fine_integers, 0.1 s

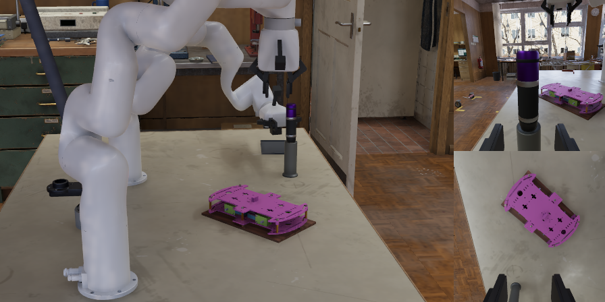R 471 27 342, -1 2 -100, -99 11 1, 45. L 552 402 141, 10 -99 2, -99 -10 -2, 52. Camera 208 -1636 709, 8 95 -30, 100 -8 0
47109,2742,34233,-20930,23328,300,4519,55241,40184,14103,12623,-11646,13115,5178

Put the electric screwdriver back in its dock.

47116,2757,34234,-20922,23342,305,4518,55284,40505,14102,12616,-11647,13123,5178
